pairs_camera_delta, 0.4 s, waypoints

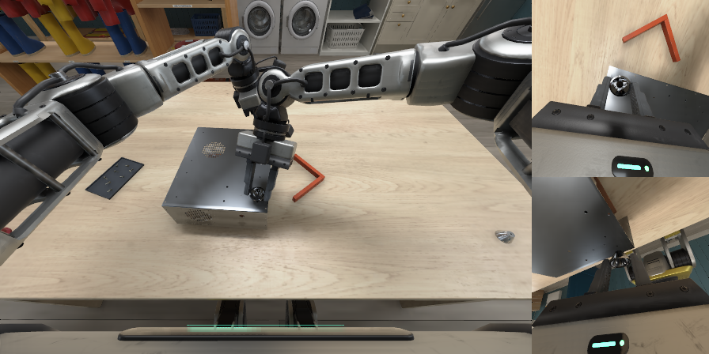R -17 32 416, -19 92 35, 94 27 -20, 35. L -5 -154 557, 31 59 75, 0 79 -62, 35. Base. Head 0 52. Camera 496, 0 -61 -79

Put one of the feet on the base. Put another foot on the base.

R: position x=-1 y=+7 z=+10 rotation rx=+0.2 ry=+0.0 rz=+0.1 grip=-3 | L: position x=+0 y=+7 z=+10 rotation rx=+0.1 ry=+0.1 rz=+0.0 grip=-3 | base forward=+0 left=+0 turn_left=+0.0
